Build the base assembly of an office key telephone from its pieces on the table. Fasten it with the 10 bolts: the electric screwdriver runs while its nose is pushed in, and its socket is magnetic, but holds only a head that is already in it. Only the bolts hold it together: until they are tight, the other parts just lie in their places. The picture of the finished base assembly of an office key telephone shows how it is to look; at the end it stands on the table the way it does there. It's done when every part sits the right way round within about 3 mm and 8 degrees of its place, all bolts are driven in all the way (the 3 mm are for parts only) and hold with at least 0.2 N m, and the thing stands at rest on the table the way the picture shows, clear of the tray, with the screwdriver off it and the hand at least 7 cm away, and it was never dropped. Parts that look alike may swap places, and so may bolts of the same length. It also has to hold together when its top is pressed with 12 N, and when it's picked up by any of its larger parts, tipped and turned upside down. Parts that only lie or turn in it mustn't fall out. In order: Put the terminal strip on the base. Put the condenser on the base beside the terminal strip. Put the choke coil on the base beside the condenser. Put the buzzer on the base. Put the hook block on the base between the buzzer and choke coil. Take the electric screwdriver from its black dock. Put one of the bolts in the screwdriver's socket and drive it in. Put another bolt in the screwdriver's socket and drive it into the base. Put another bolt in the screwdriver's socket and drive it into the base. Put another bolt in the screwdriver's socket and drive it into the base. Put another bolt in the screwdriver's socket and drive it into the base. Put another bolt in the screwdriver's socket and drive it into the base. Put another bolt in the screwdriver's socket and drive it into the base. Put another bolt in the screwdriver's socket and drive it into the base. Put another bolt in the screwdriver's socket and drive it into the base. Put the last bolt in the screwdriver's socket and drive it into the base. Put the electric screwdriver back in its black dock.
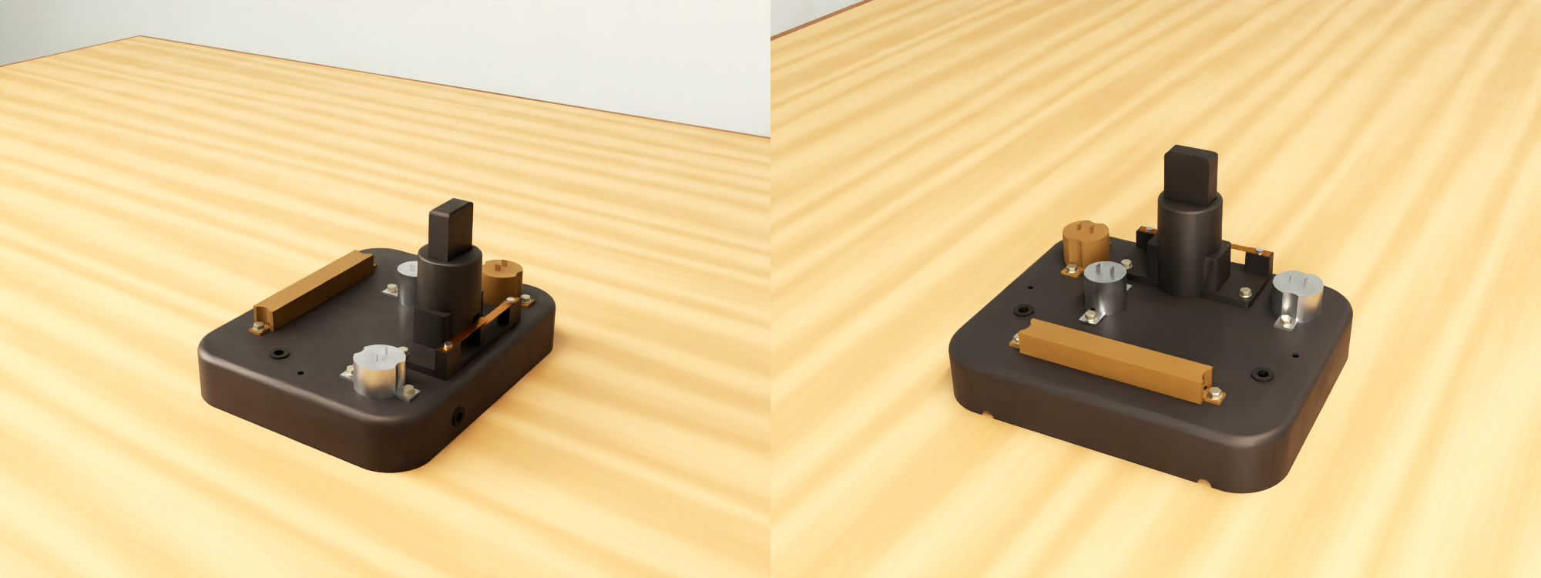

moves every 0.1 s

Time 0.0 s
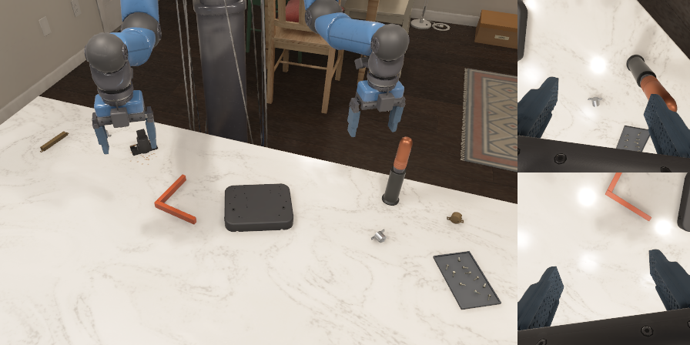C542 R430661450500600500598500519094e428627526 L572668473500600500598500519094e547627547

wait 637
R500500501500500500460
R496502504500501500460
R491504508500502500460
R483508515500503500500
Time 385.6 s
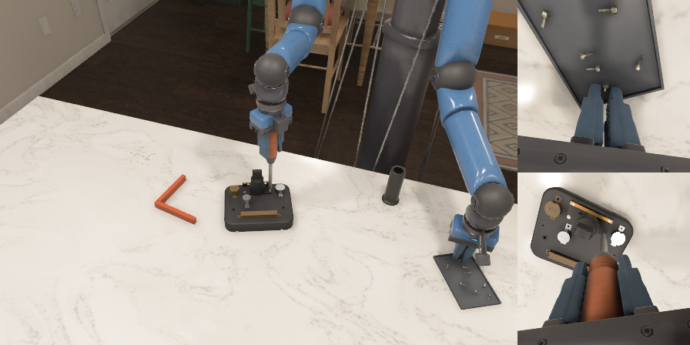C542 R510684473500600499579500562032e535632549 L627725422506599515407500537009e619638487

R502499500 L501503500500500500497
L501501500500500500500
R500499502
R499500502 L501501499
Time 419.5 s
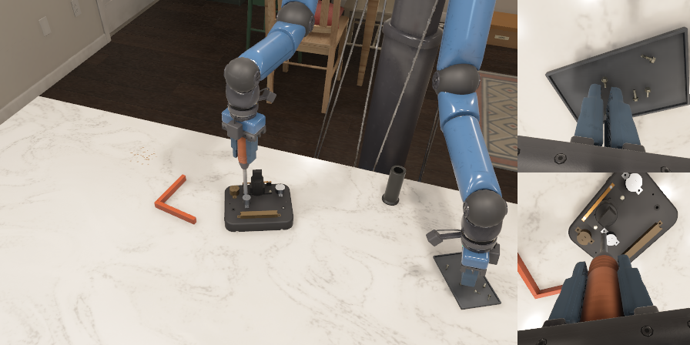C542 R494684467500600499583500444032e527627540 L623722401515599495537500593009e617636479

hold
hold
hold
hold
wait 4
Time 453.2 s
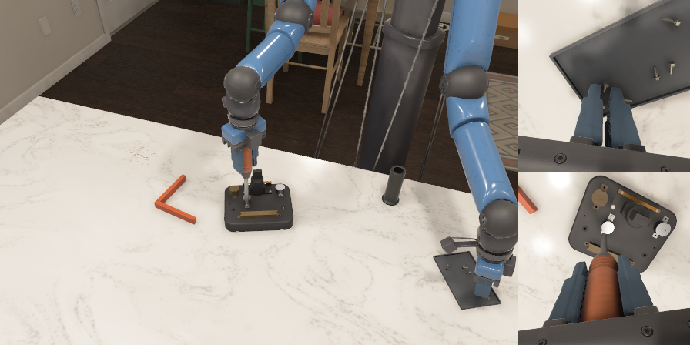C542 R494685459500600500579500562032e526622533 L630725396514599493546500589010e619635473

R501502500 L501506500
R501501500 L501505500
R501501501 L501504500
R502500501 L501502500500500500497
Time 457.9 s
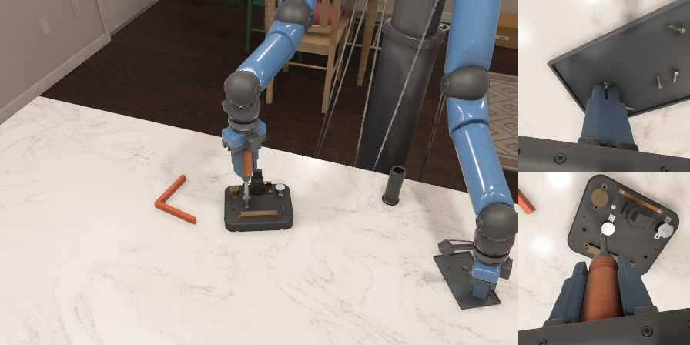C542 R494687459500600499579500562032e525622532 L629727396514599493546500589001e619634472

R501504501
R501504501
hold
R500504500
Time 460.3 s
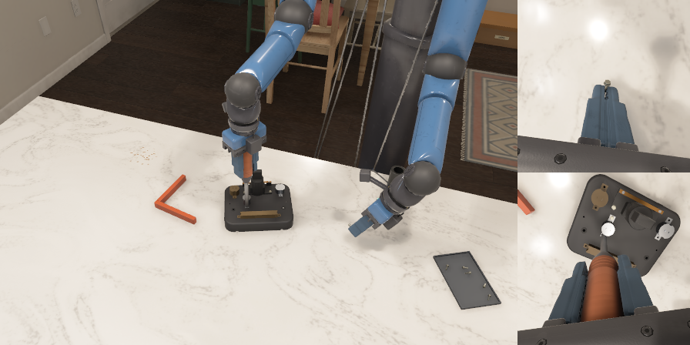C542 R494688459500600500579500562032e525621532 L559717436448585509560529574001e617639499

L453495525500504514500
R500505501 L454494525500504515500
L456494525500504515500
L456493524500504514500
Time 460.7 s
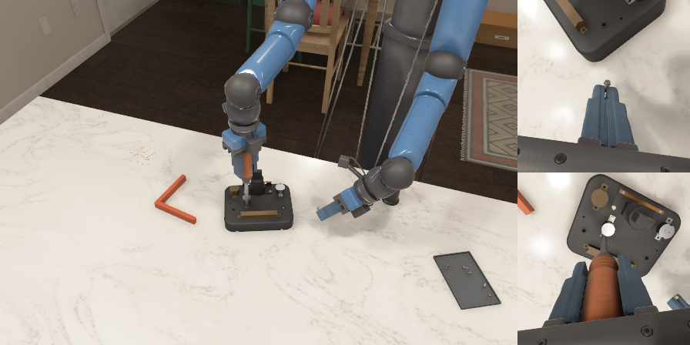C542 R494688459500600500579500562032e525621532 L540715448432572513558542570001e618639501

L456493524499504514500
L456493523499504514500
L457493522499503514500
L463496518499502512500
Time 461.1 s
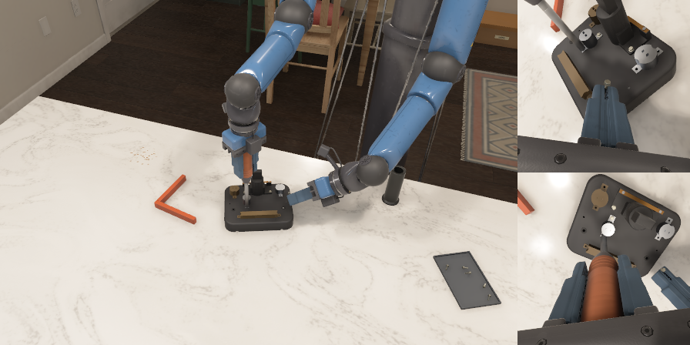C542 R494688459500600500579500562032e525621532 L523712457421559516553552567001e617639499

L472501513500502509500
L482505507500501506500
L491509503500500503500
L497510501
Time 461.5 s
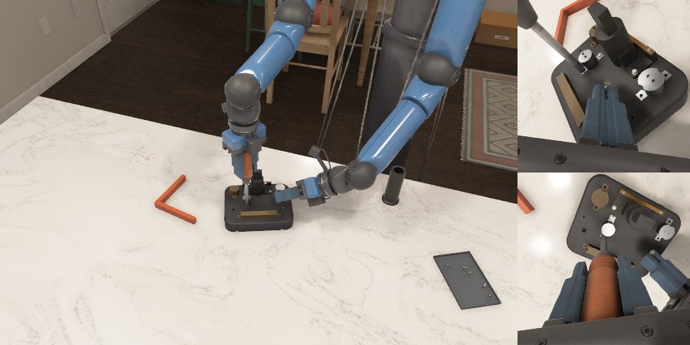C542 R494688459500600500578500562032e525621532 L514714461416551517548557566001e612639496

L500510501
L500508500
L500506500
L500504500
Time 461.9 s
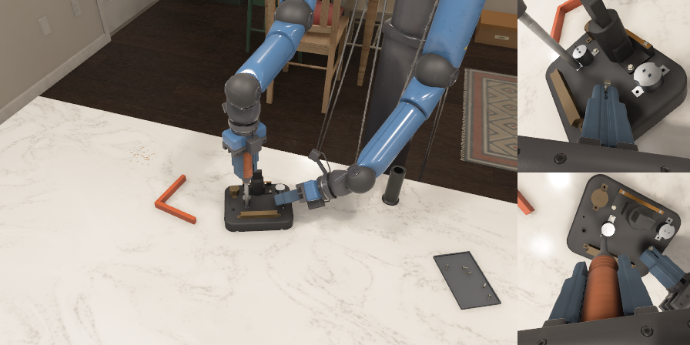C542 R494688459500600499579500562032e525621532 L514717462416551517548558566001e611638494

hold
hold
hold
hold
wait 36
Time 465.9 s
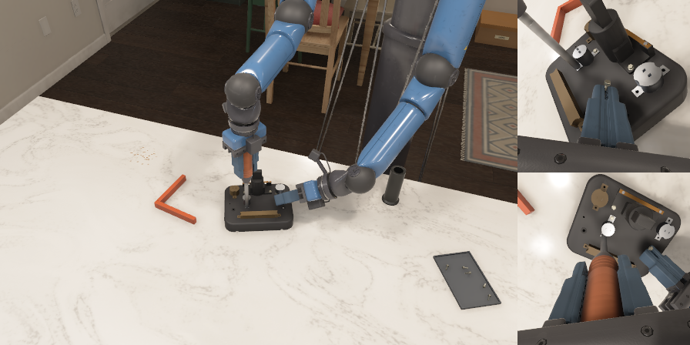C542 R494688459500600499579500562032e525621532 L514717462416551517548558566001e611638494

hold
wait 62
R500502500
R500499500
R500496501
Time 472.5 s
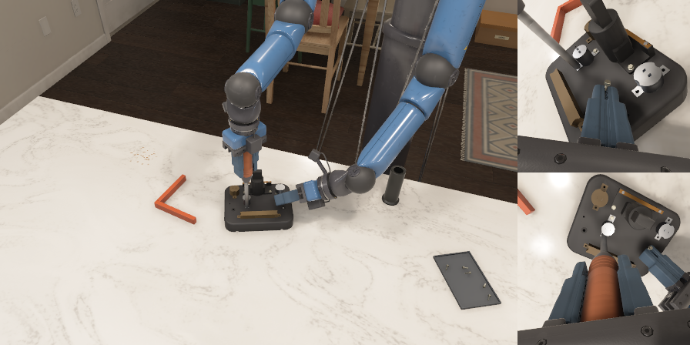C542 R494688459500600499579500562032e525621532 L514717462416551518548558566001e611638494

R501494501
R501490501 L500503500499500500500
R501488500
R500490500 L500500500
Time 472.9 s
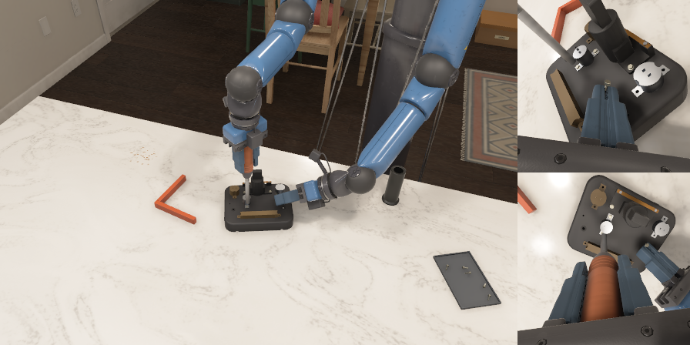C542 R495684459500600499579500562032e526622533 L514717462415550517548558566001e611638494

R501491499499500500500 L500497499
R506487497494500499500 L500491497500498499500
R513483496488500498500 L501485493500496500500
R521481495481500497500 L503484486500491502500
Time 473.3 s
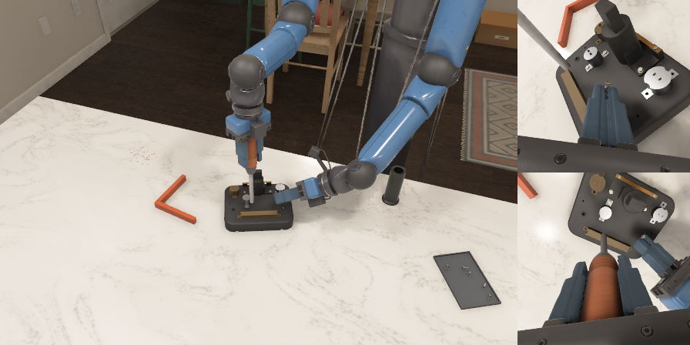C542 R498678458502599487579507561032e528625537 L514712459415551513545558568001e613639496

R528479494476500497500 L505485478500486504500
R532480493474500497500 L506487469500482506500
R531482492474500496500 L507489464500480507500
R526488492478500496500 L506490461500479509500
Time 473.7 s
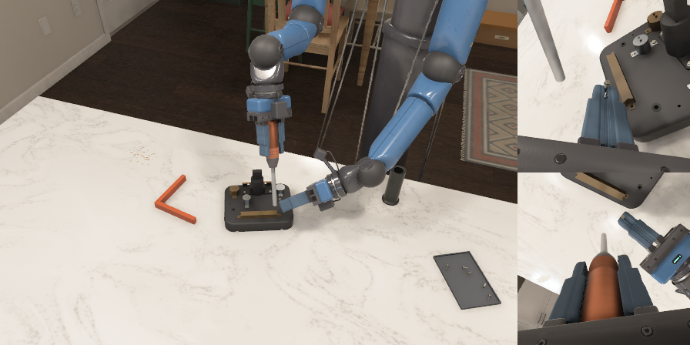C542 R510671455506589454579524556032e536634554 L517708447410544493524560576001e616639499

R520493492484500497500 L505492462500479511500
R512498494491500499500 L505493465500481512500
R505501497496500500500 L505493470500484512500
R502502499 L504494478500489509500
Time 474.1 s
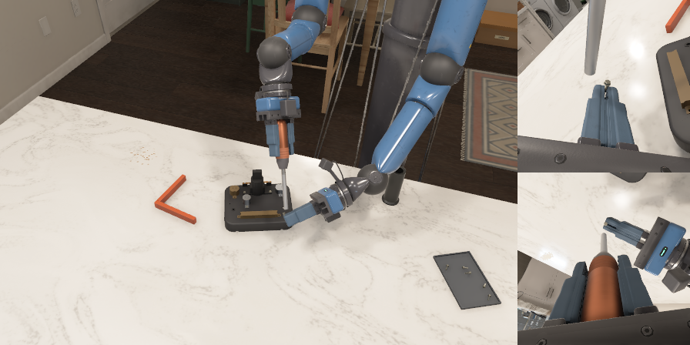C542 R516670452507580441580531552032e539636561 L519704431410527466489561579001e615639497

L503496486500493506500
L501497493
L501499499500499501500
R500499500499500500500
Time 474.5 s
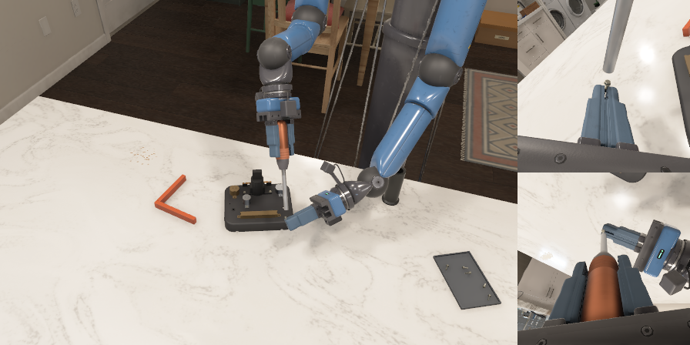C542 R516670452508580441580531552032e539636561 L519703428410523462483560578001e614639496

L500500501
hold
R500499501
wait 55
R500502499
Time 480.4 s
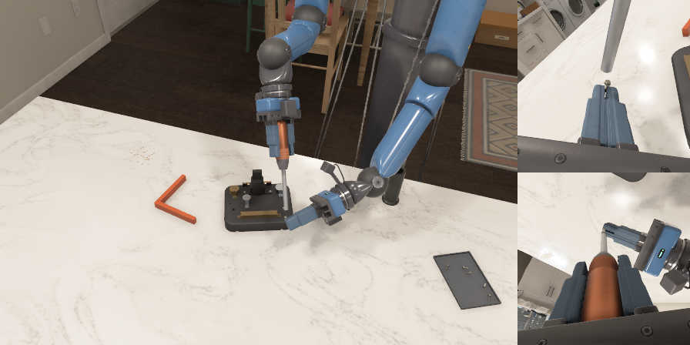C542 R516670452508580440580531551032e539636561 L519703428410523462483560578001e614639496

R500505498
R499506498
R499506498
R499504499 L500499500
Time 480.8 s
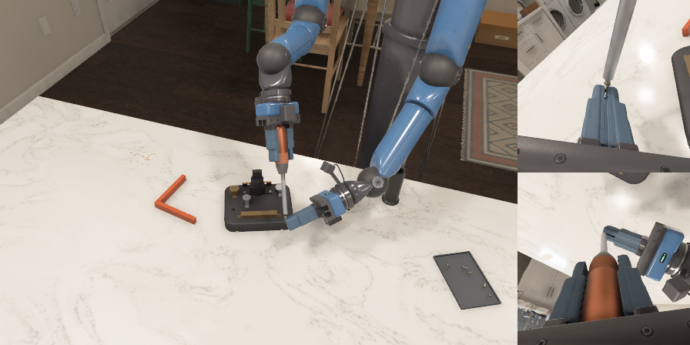C542 R516673451508580440580531551032e539636561 L519703428410523462483560578001e614639496

R500501499
R501501498
R502502498
R502501500
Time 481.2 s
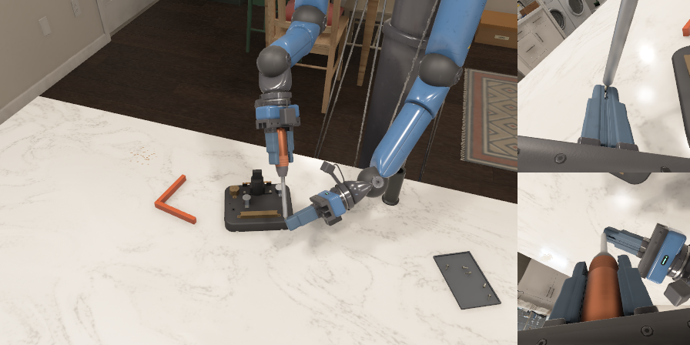C542 R516674450507580440580531551032e539636560 L519703428411524462483560578001e614639496

R502501500
R501502501
R499502501 L500498501
R498501500
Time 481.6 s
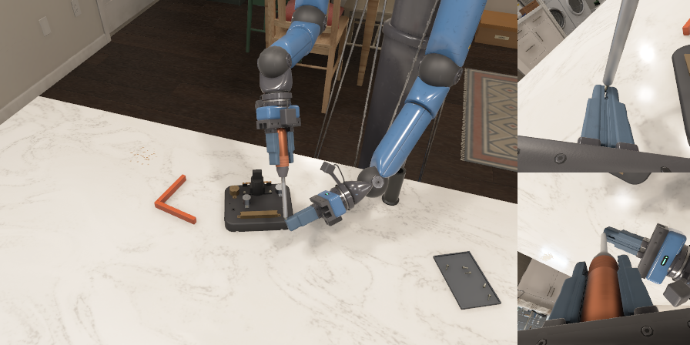C542 R516674450507579439580532551032e539636561 L519704428411524462483560578001e614639496

R499500499
R500499498
R502500498
R501500499
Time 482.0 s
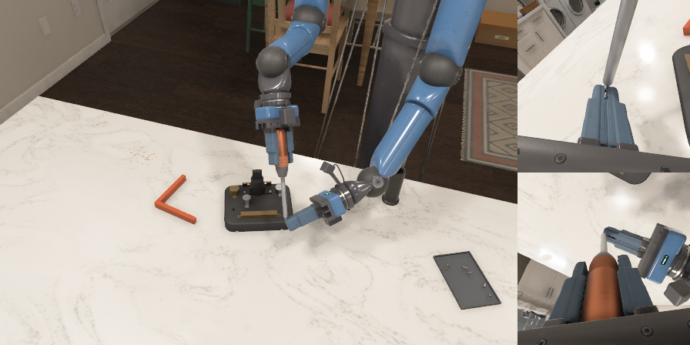C542 R516674450508580440580531551032e539636560 L519703428411524462483560578001e614639496

L500498501500501501500
R500501500
R500501500
hold
